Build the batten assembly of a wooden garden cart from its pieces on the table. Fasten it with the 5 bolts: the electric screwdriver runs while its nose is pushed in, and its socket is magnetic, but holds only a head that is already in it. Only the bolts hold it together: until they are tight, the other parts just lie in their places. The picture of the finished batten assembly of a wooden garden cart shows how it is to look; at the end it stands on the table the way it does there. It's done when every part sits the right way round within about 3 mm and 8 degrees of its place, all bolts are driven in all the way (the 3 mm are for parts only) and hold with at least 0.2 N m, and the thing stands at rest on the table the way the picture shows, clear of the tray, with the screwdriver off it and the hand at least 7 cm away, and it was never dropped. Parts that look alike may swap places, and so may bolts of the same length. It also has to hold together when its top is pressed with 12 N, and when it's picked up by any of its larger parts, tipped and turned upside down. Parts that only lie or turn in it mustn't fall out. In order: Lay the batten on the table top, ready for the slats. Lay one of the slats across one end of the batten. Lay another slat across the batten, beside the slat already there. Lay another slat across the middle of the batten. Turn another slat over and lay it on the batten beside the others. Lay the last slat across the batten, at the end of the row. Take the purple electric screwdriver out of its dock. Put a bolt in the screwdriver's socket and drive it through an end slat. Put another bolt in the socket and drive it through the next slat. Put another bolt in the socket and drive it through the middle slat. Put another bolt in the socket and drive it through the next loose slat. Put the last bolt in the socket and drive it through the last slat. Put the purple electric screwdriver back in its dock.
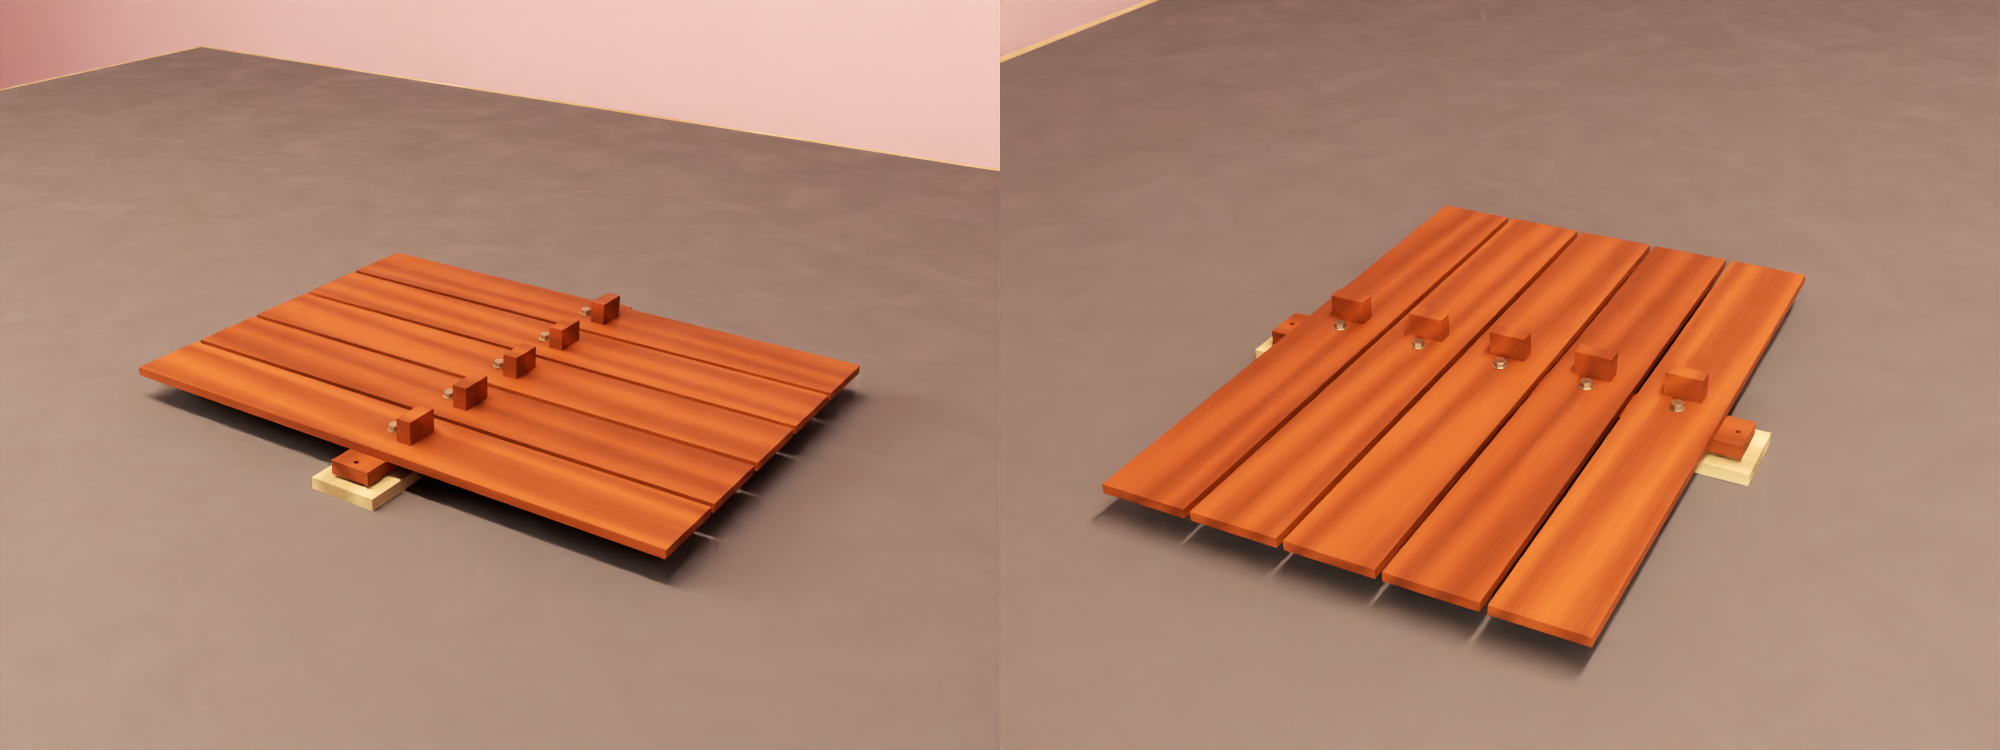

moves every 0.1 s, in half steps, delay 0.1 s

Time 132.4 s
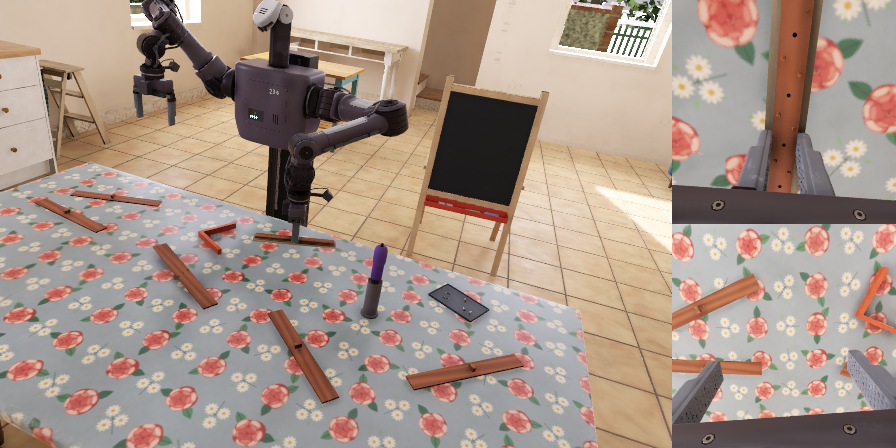C527 R370610605500600500593500464110e352537679 L487677560500600499510499400021e546582592

L490498405500448500500
L491500403500446500500e438502468
L493498407498448499500
L493498411498452499500
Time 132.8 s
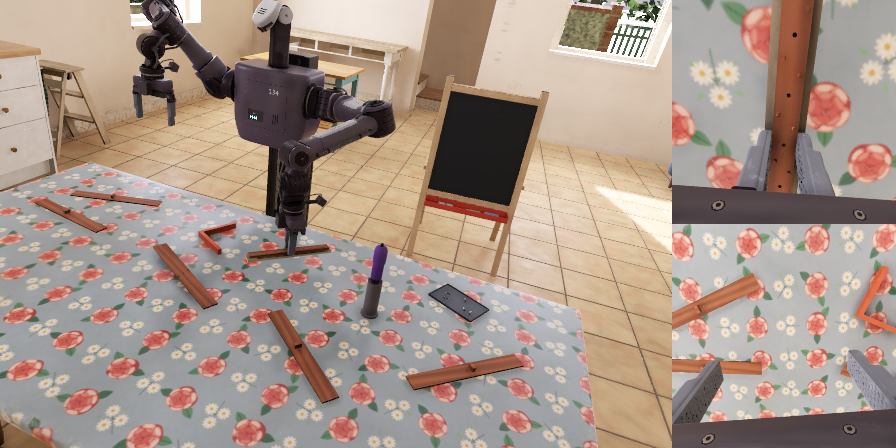C527 R370611604500600500593500464110e353538679 L484678539501600501548500412021e533583585

L493504425498458499500
L495514444498468499500
L497522467497480501500
L498530486497490501500
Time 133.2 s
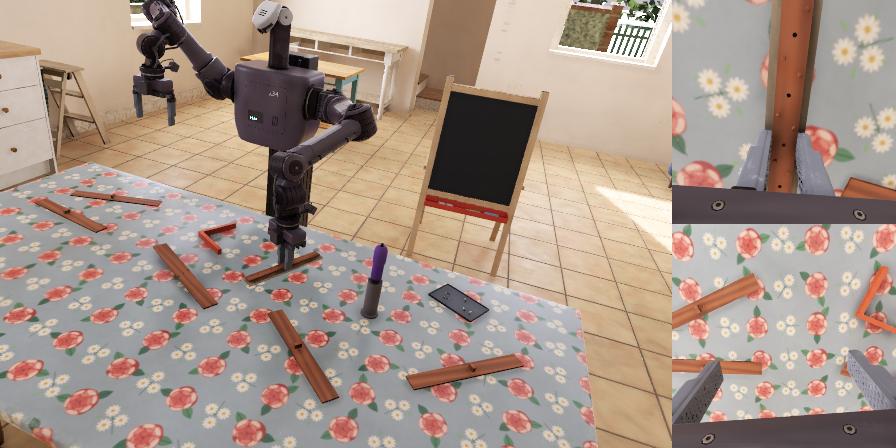C527 R370611604500600500593500464110e353538679 L483681523501600500572500431021e523587581

L499536497
L499536502500500500500
L499530502
L498522504
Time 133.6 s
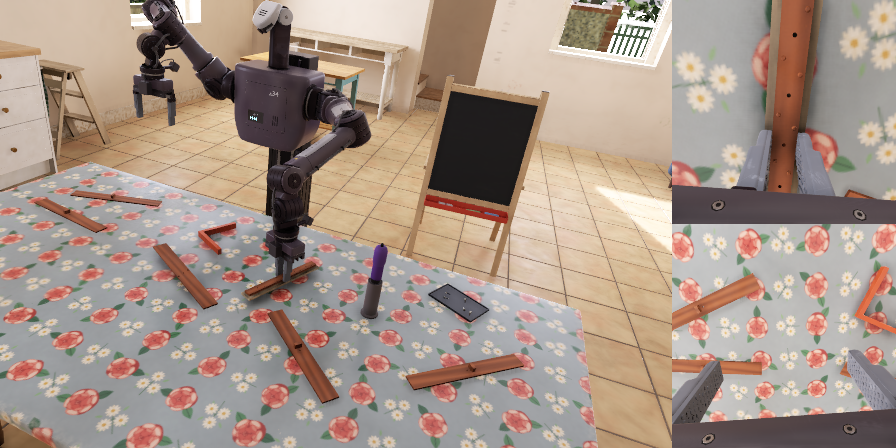C527 R370610605500600500593500464110e353538679 L483688522501600500573500432021e520592580

L500512504
L500506504
L501502503
L501500503
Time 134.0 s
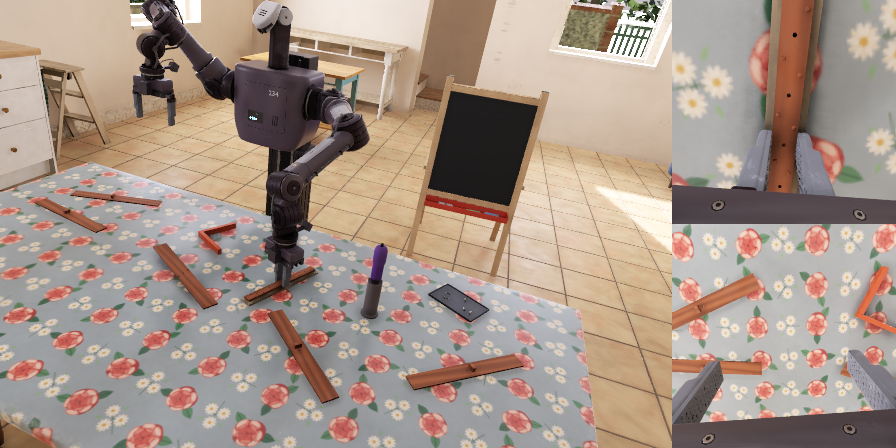C527 R370610605500600500593500464110e353538679 L482691522500600500573500432021e520593580

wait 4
L501500503500500500524
hold
L501498503
hold
hold
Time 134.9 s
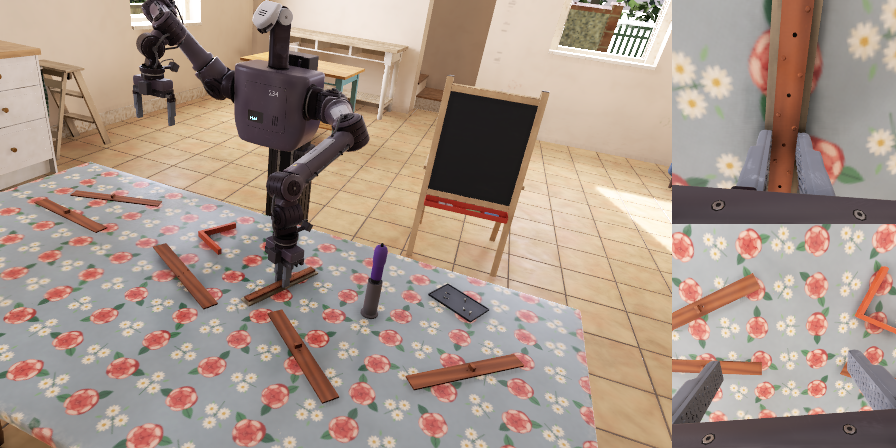C527 R370610605500600500593500464110e353538679 L482691522500600500573500432031e520593580

hold
hold
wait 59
L500496504
L500488504
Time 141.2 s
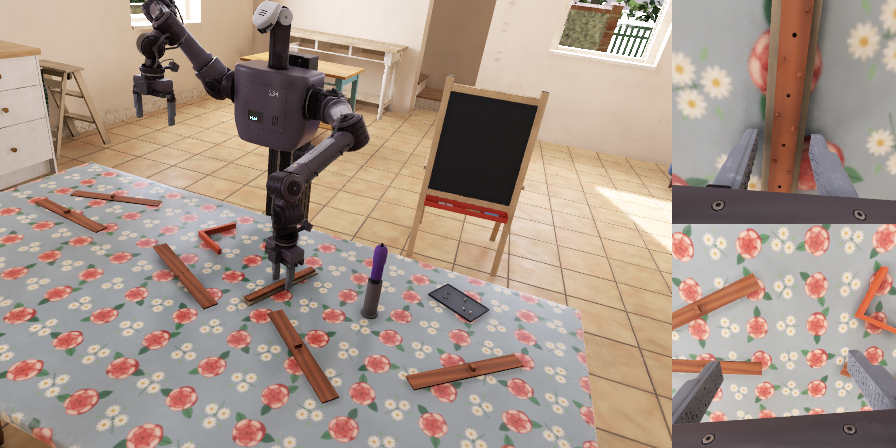C527 R370610605500600500593500464110e353538679 L482691522500600500573500432045e520593580

L501478503e494486499
L504464502
L510452503
L523448503
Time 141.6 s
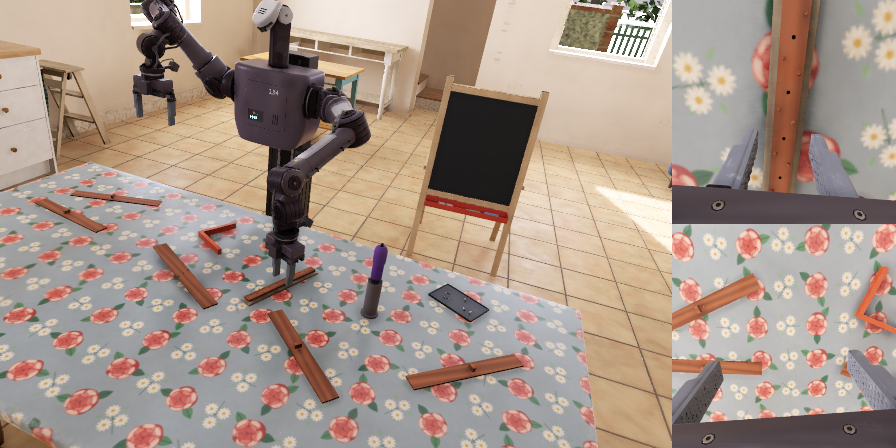C527 R370611605500600500593500464110e352537679 L483683522500600500573500432045e522588580

L538450501
L556462499
L574472499
L584476502
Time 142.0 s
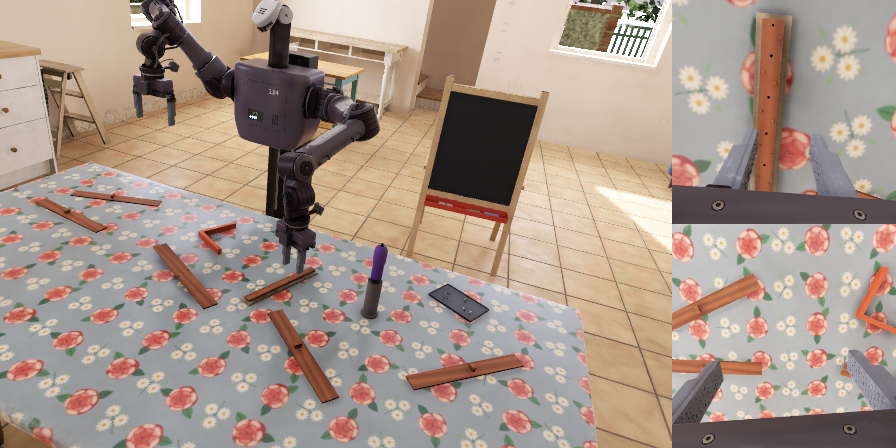C527 R370610605500600500593500464110e352537679 L493675522500600500573500432045e531584583

L588480504e539488520
L579482504
L561484504
L540488505
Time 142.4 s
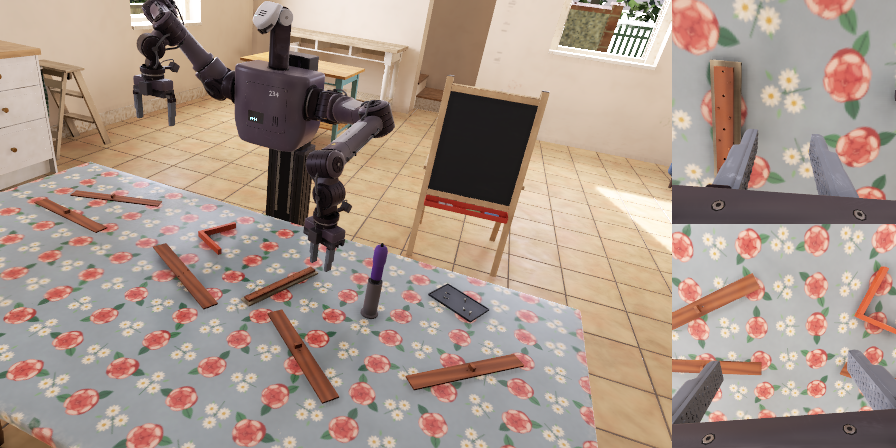C527 R370610605500600500593500464110e353538679 L513671522500600500573500432045e540583588

L522494505
hold
L501498503
hold
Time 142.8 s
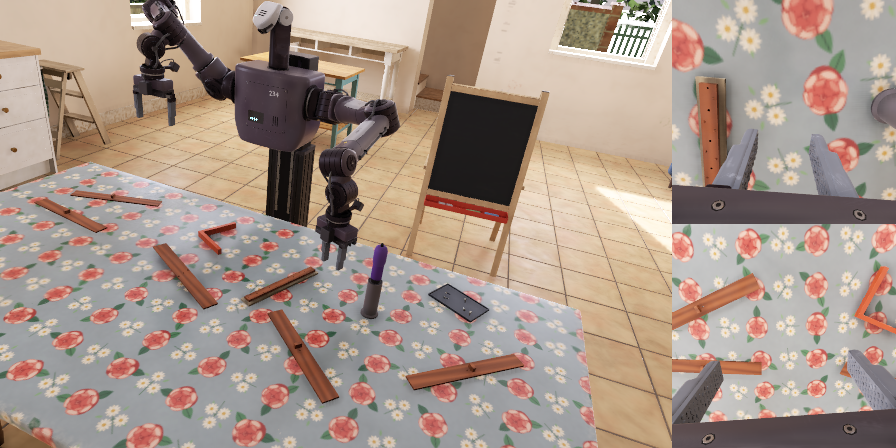C527 R370610605500600500593500464110e353538679 L516671522500600500573500432045e541582589

hold
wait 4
R496498503
R492496503498502499500
R486492502495506497500
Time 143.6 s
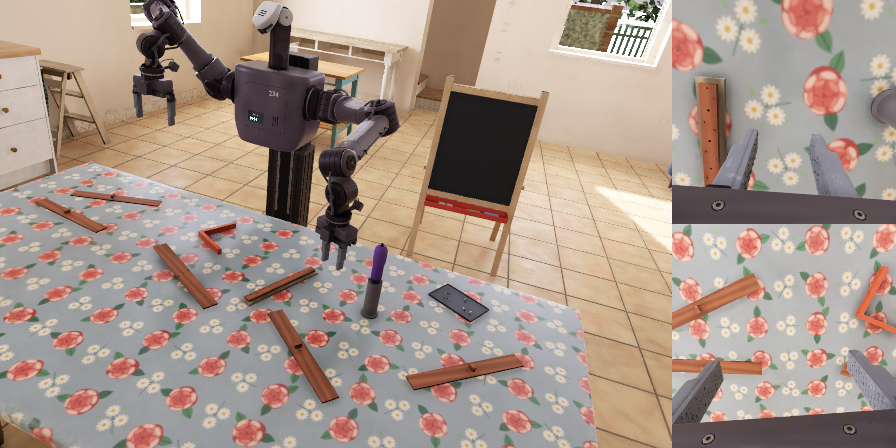C527 R369610604500600500593500463110e353538679 L516671522500600500573500432045e541582589

R477486502492510498500
R466480501490512497500e493498519
R458478499488514494500
R451474500486516493500e486504533
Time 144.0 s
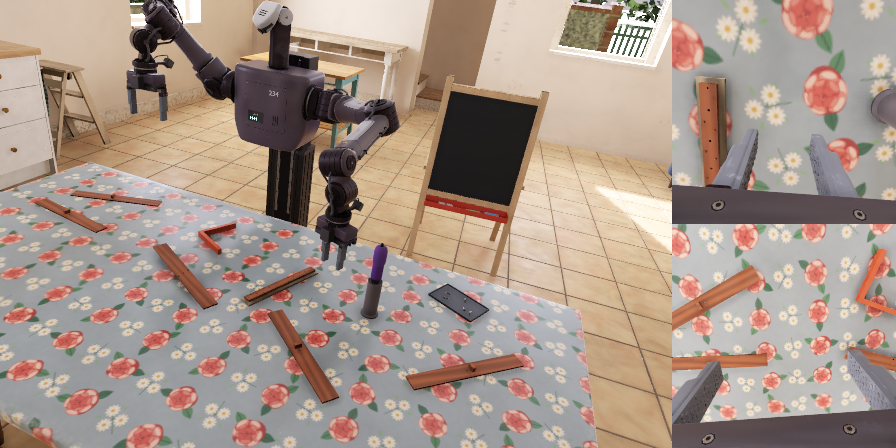C527 R361606604504599491588492454110e350539685 L516671522500600500573500432045e541582589

R445472503483520494500
R438468507481522493500e484514546
R430468510479524489500e484518550
R426468509476526486500
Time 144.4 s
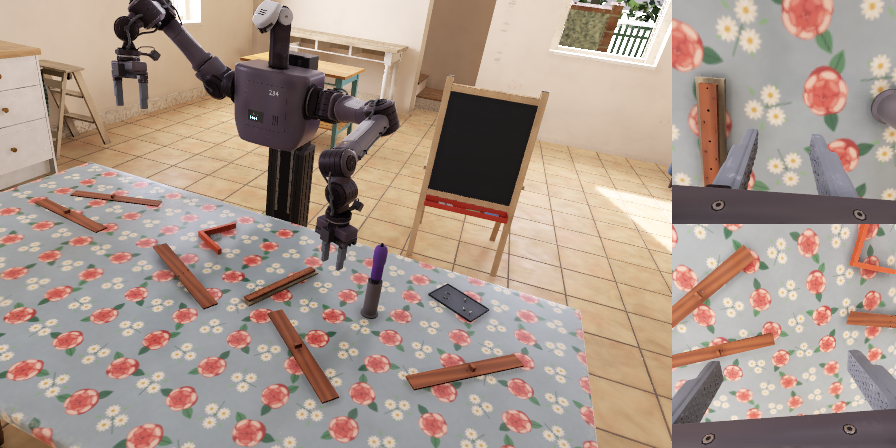C527 R347598605508596474578478441110e346542696 L516671522500600500573500432045e541582589

R421470514476528486500e477532554
R418474517475528483500e481534555
R418480521472526479500e476544555
R417488523472526479500
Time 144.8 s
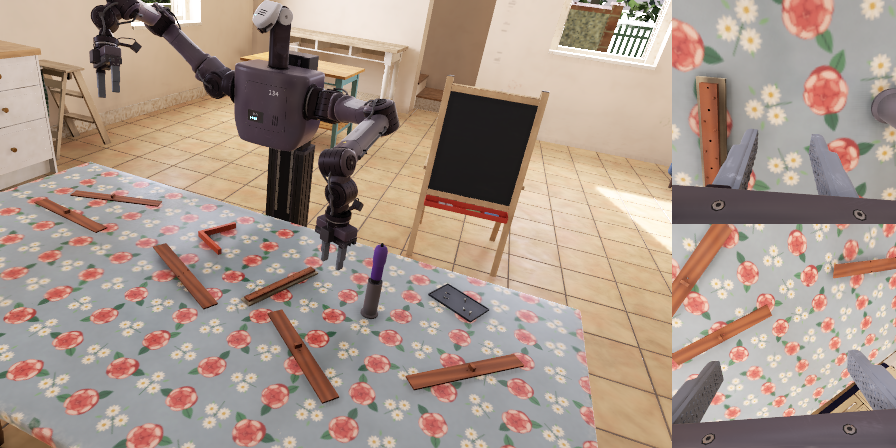C527 R328594608515587453559454434110e340552710 L515670522500600500573500432045e541582589

R418500521472524479500e475562545
R420512520474518480500
R425526520475512483500e477570531
R433544518476506486500e481572524
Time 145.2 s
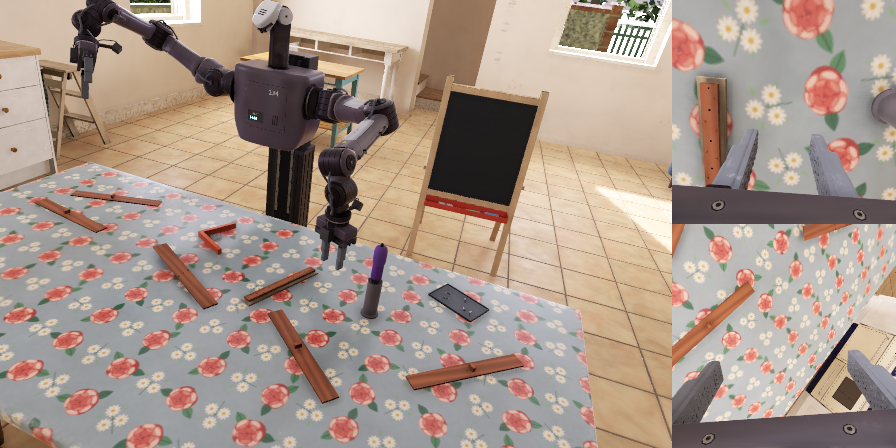C527 R310598612520573435543434439110e334567720 L515670522500600500573500432045e541582589

R446556513479498492500
R458570508483490498500e483566503
R469580504485484504500
R480586499485478508500e485558486
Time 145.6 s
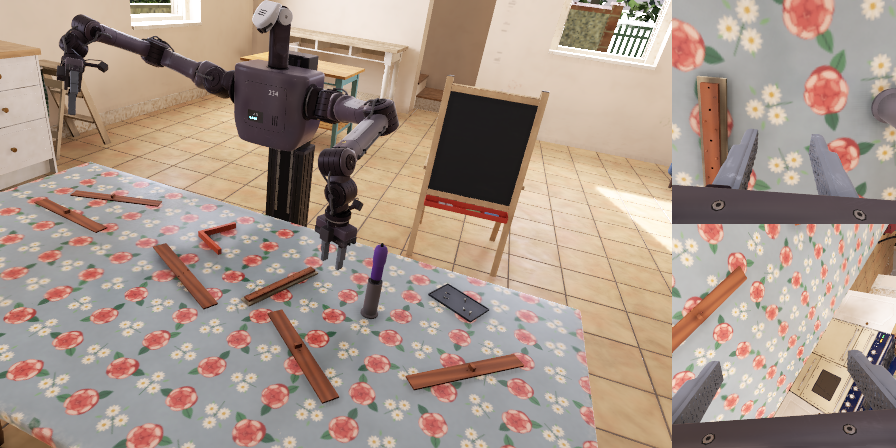C527 R301612613527564428546426451110e331583721 L515670522500600500573500432045e541582589

R494590490487474513500e486558479
R506594483487470516500
R518594478487468518500e487556464
R527586469486464520500e488542458
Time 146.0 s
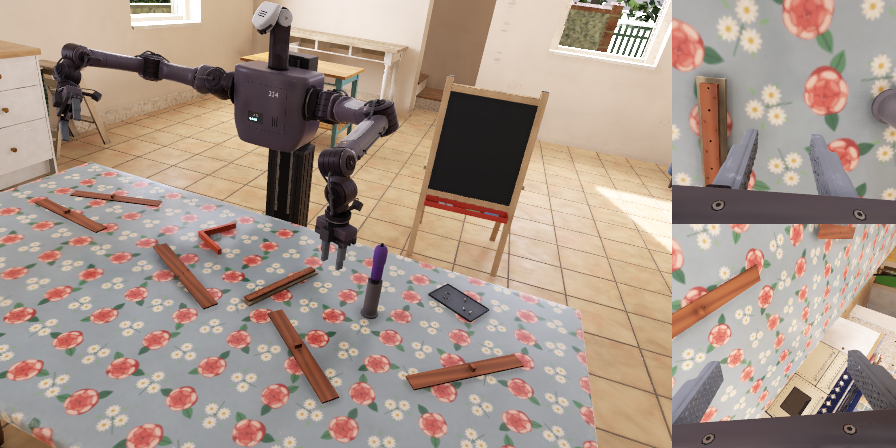C527 R301633609536560428563428471110e328595715 L515670522500600500573500432045e541582589

R538584461486462522500
R549584451484454528500e489540434
R550572449486456529500e491524433
R548566457487456529500e495516435
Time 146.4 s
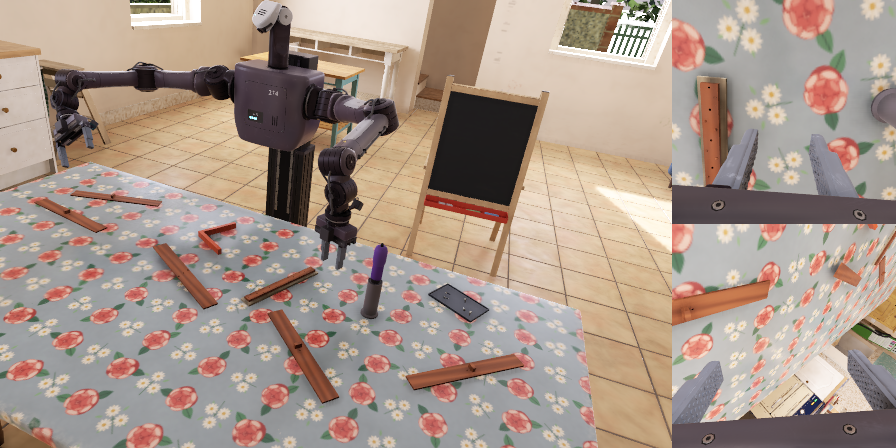C527 R311652597548560436581442506110e326602704 L515670522500600500573500432045e541582589

R548558457486454531500
R543546459486454533500e499504430
R540542462486454536500
R531532464486454537500e503486432
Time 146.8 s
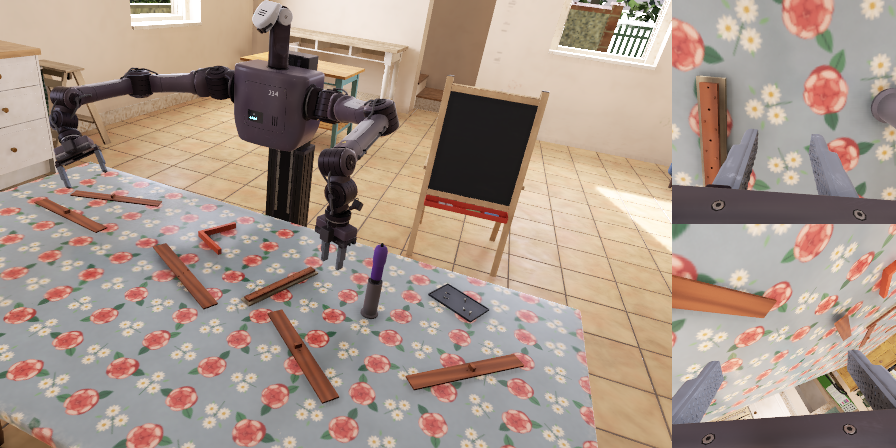C527 R321663588553567448584466542110e325604689 L515670522500600500573500432045e541582589

R524526470488454537500
R514516473487454538500e508472435
R505510478489456539500
R495500479492458538500e514466442
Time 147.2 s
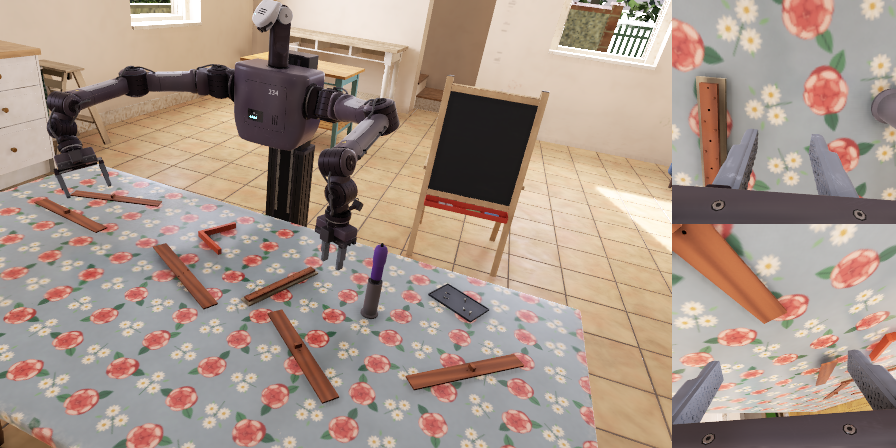C527 R323667582549576458572492569110e327598677 L515670522500600500573500432045e541581589

R488498485494460538500
R480492490497464537500e518462446
R477494497503470533500 Le492498494
R474494503510476530500e523466449
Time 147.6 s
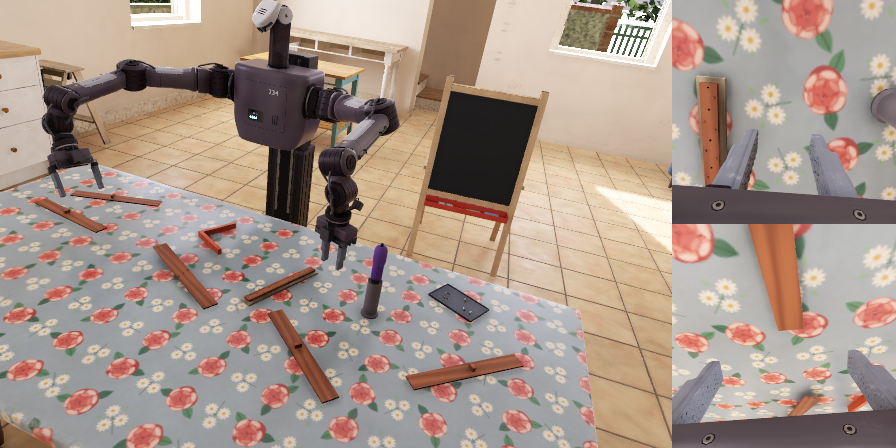C527 R318666579537588469549510586110e330590666 L515670522500600500573500432045e541582589

R471494508513484527500 Le493506496
R469484509516492526500
R470488516518496522500
R472492520519502521500
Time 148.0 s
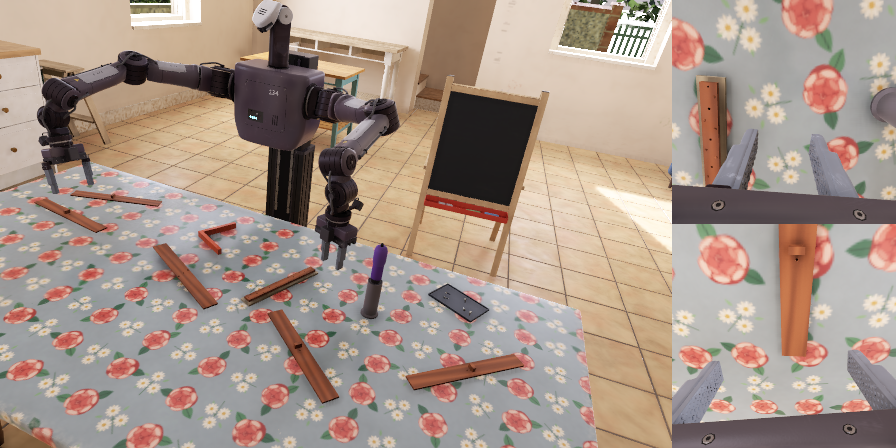C527 R311664581519597484540507591110e335583658 L515671522500600500573500432045e542582589

R474486516519506521500
R478484518518506518500
R480482517514508516500
R484484514512508513500
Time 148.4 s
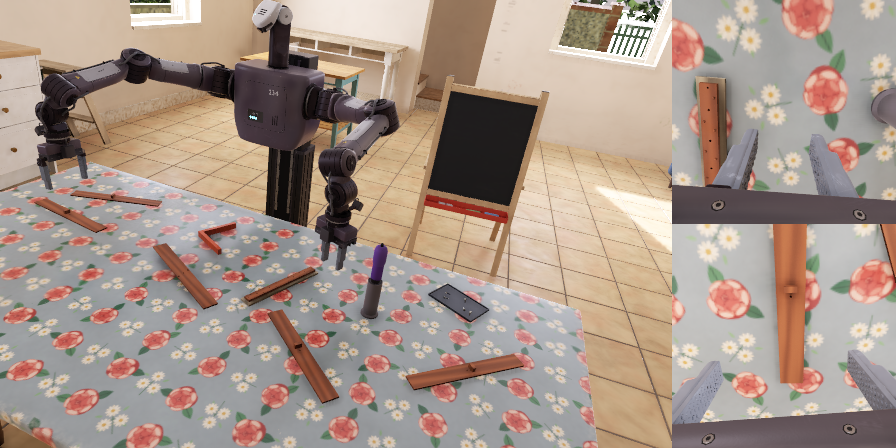C527 R305660584506600496545502589110e339579652 L515671522500600500573500432045e542582589

R487486512509506509500
R491488509507504508500
R495492509504502506500
R501496507501502503500
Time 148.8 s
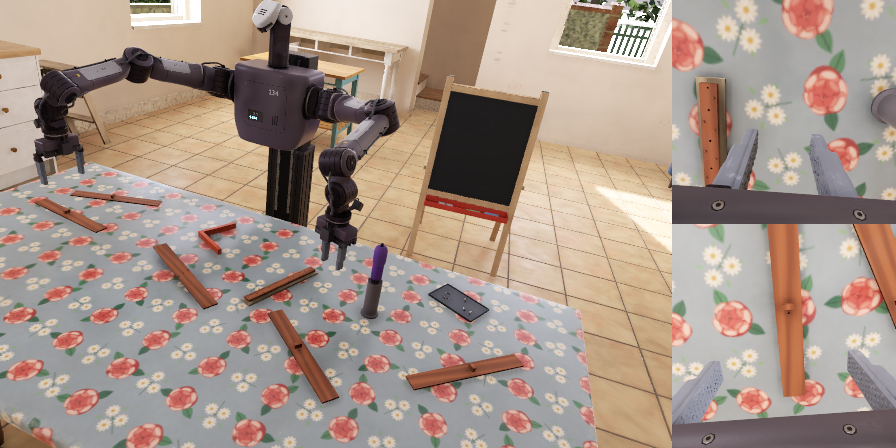C527 R303658585501600500547500588110e341578649 L515671522500600500573500432045e542582589

hold
hold
R501500503
hold
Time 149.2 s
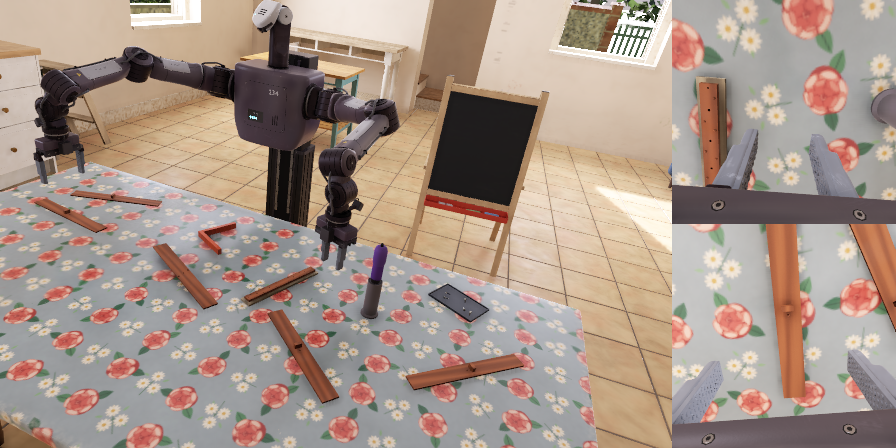C527 R303658585500600500547500588110e341578649 L515671522500600500573500432045e542582589

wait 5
R503500504500500500495
R502502505e510500489
R502508505500500500479
R503514504
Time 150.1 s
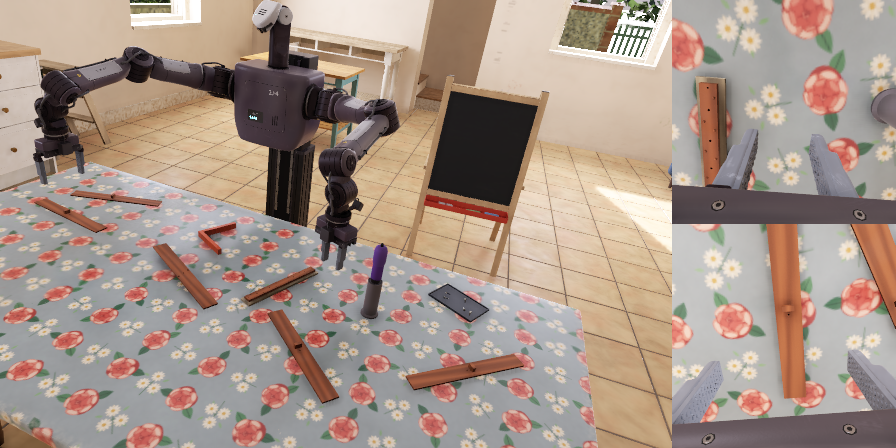C527 R303659585500600500547500588110e342578649 L515671522500600500573500432045e542583589

R503522504500500500460
R502530505500500500463
R500534504500500500460
R502538505500500500473
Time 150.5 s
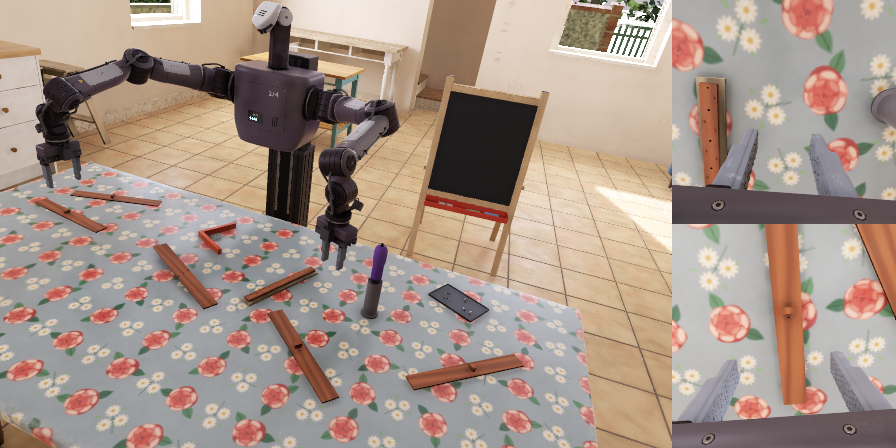C527 R303664585501600500547500588066e341581649 L515670522500600500573500432045e542583589

R504540504500500500478
R503540504
R501538503
R501530503
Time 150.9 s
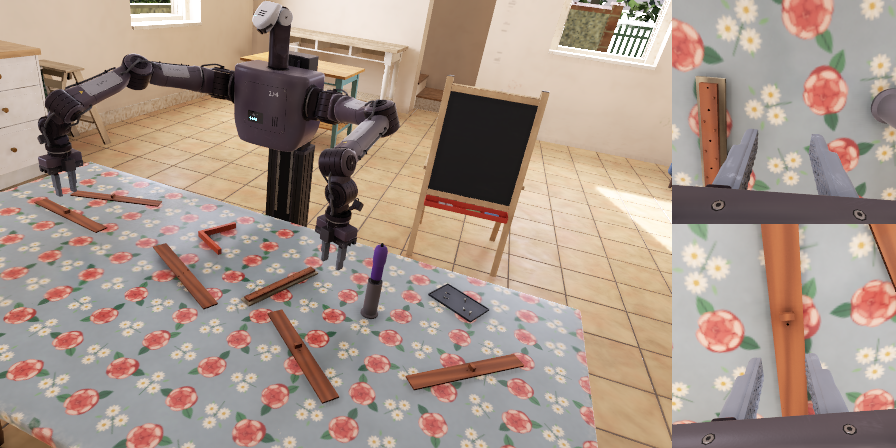C527 R303674585501600501547499588037e341586648 L515670522500600500573500432045e542583589

R501520503499500502500
R503510504
R502502505
hold
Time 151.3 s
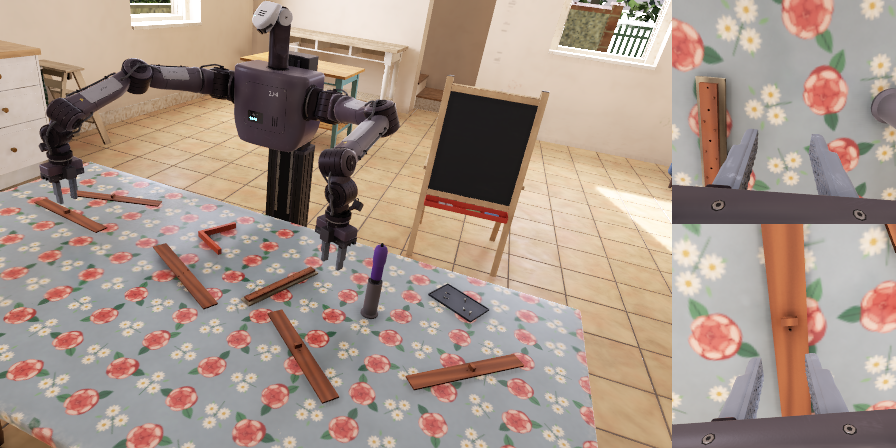C527 R303678585500600500547500588037e340587649 L515670522500600500573500432045e542583589

hold
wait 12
R499502506
R495510511
R488522519
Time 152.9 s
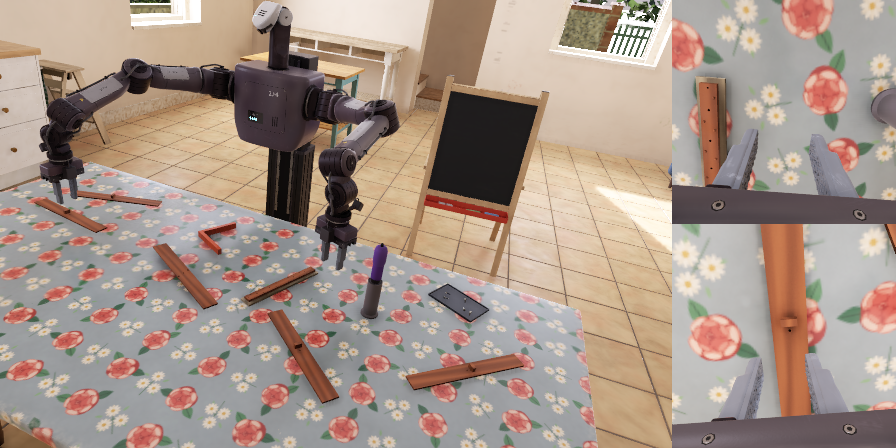C527 R303678586500600500547500588037e340588649 L515671522500600500573500432045e542583589

R482538527
R481544524
R487542518
R495534509
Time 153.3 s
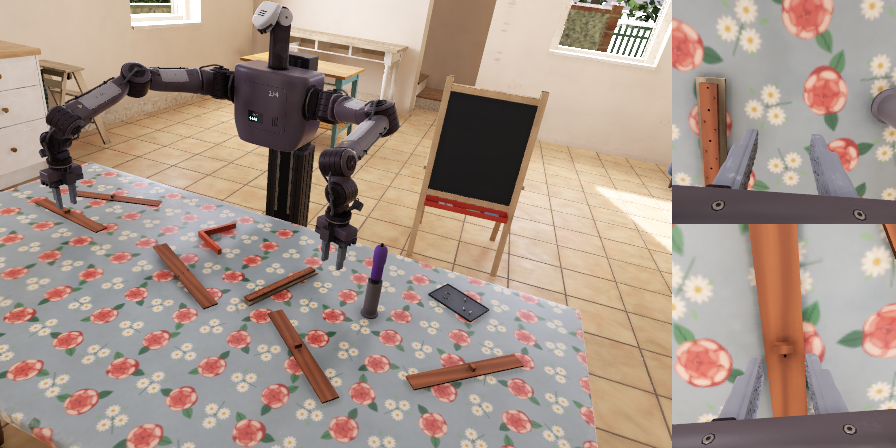C527 R298688590500600500547500588037e339593650 L515670522500600500573500432045e542583589

R500522504
R501510503
hold
hold
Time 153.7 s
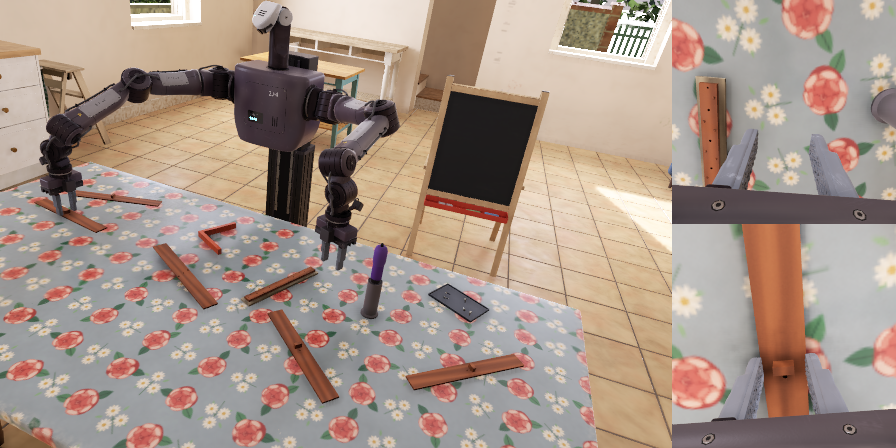C527 R298692590500600500547500588037e339595649 L515671522500600500573500432045e542583589

R503498504500500500463
hold
hold
hold
hold
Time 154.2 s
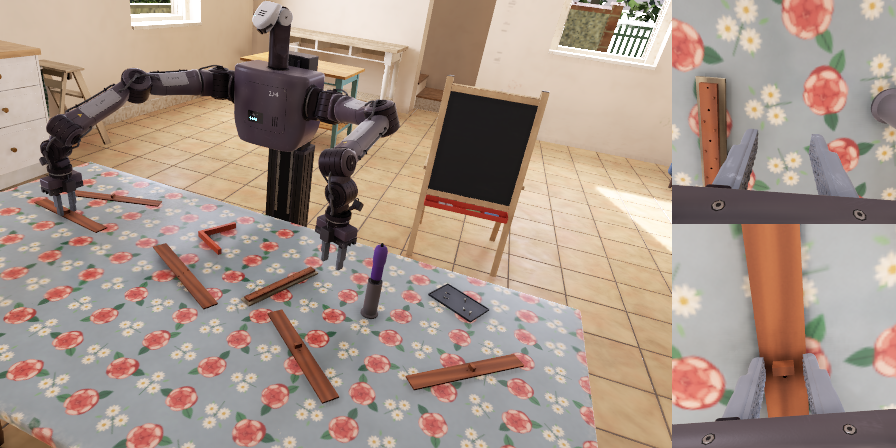C527 R298691590500600500547500588019e340595649 L515671522500600500573500432045e542583589

hold
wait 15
R503496504 L498498504
R503490504 L493496505
R503478504 L482494509
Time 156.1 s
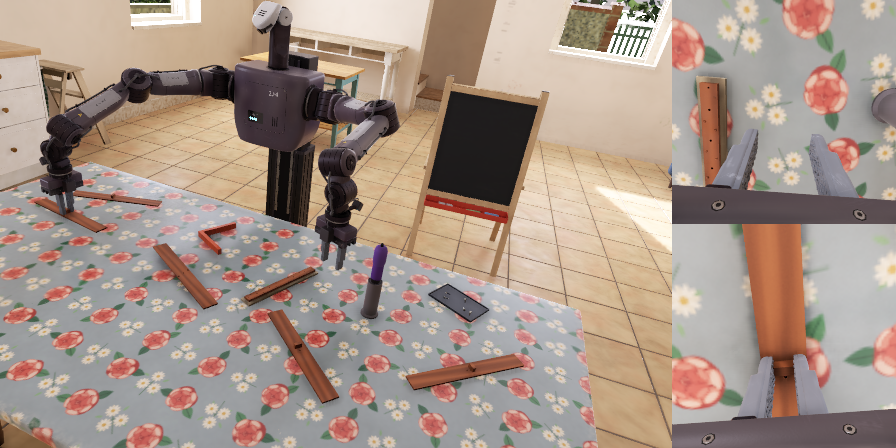C527 R298690590500600500547500588017e339595649 L514670523500600500573500432045e542583589

R501464503 L467492517
R501454503 L452488523
R503450504 L441484528e482488491
R503456504 L431482530
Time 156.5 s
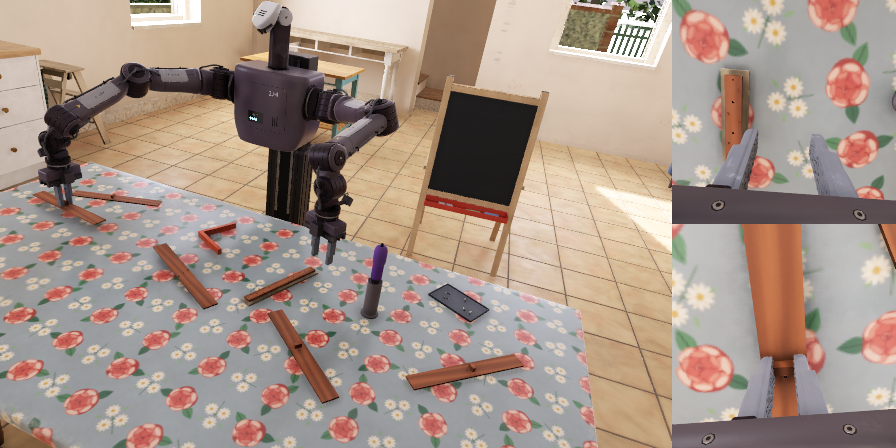C527 R298680590500600500547500588017e338589651 L503667528500600500573500432045e541581589

R502468505 L427480530
R503480504 L429482529e465478489
R503490504 L441482524
L454484519
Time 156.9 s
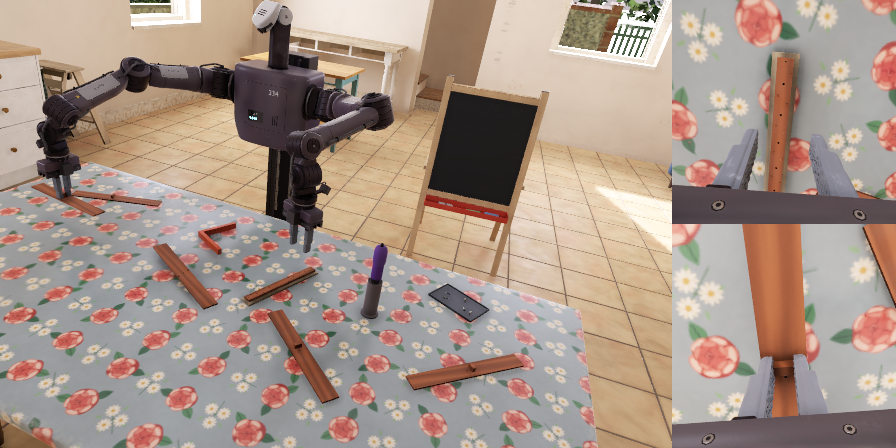C527 R298677590500600500547500588017e338587651 L489664532501600500573499432045e536577587

L468492515
L481496511
L493496505500500500500
hold
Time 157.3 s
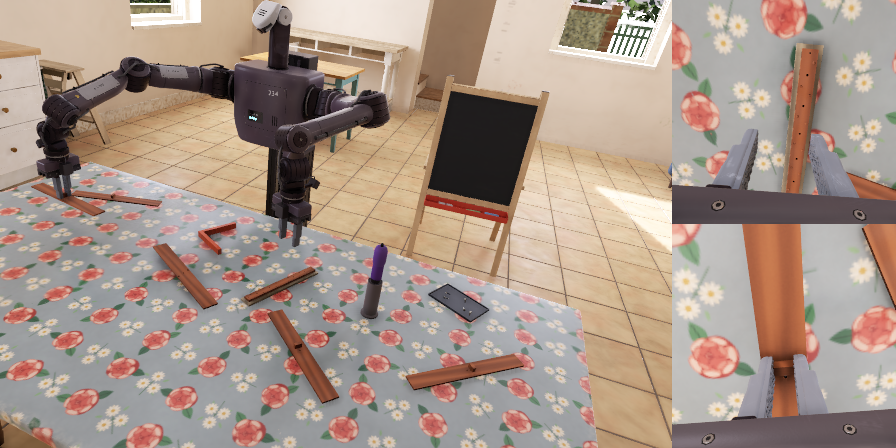C527 R298677590500600500547500588017e338587651 L484663534501600500573499432045e534576586

hold
hold
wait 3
B502505500
B507513500
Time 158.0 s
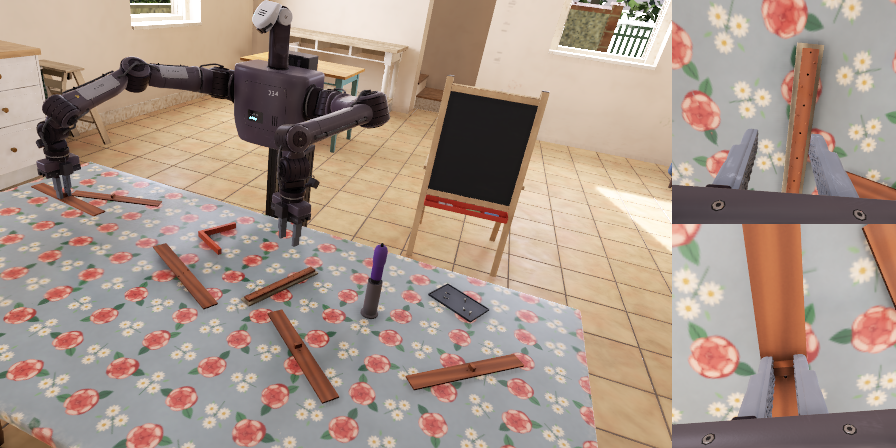C527 R299677590500600500547500588017e339587651 L485662534501600500573499432045e534576586

B511523500
B515532500
B520540501
B523546501
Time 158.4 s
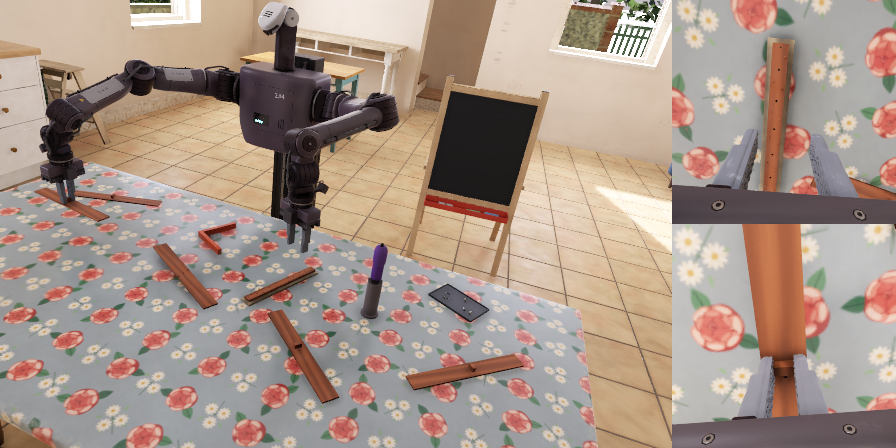C527 R311677576500600500547500588017e349587639 L497663520501600500573499432045e544577575

B525551500
B527555500
L501498503 B528557501
B529558501
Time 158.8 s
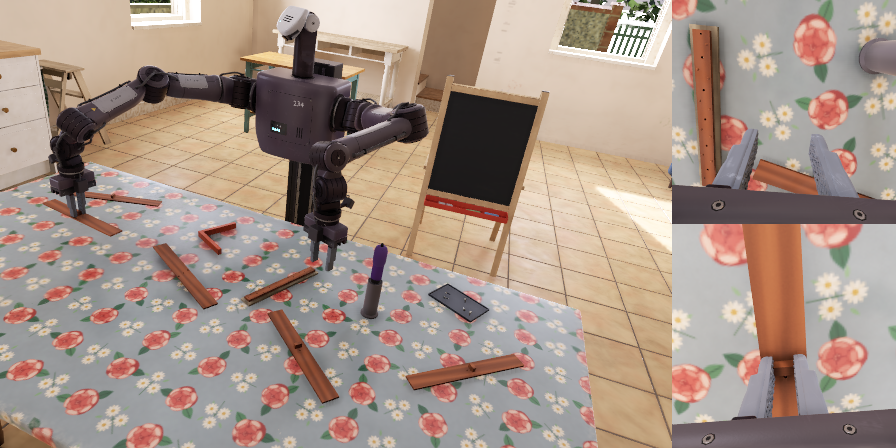C527 R330677556500600500547500588017e367587620 L516663500501600500573499432045e563576555

B529557500
B527556500
B525552501
B523547501
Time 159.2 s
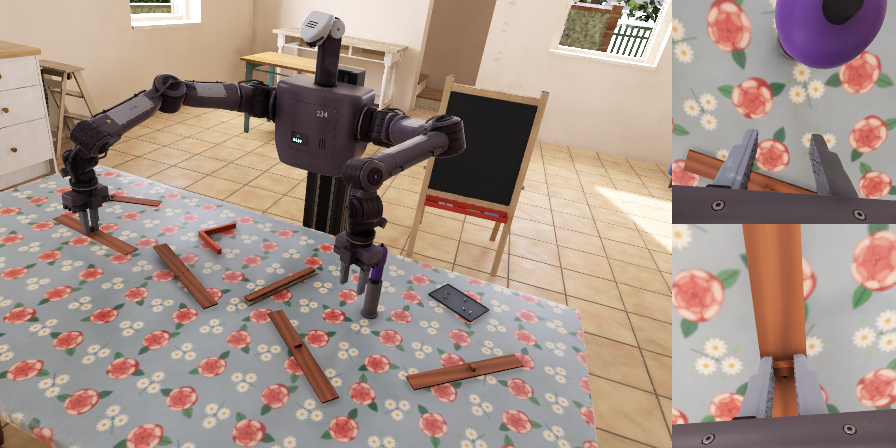C527 R349677535500600501547500588017e386587599 L535663480500600500573500432045e582576535

B520541500
B517534500
B513525500
B508516500
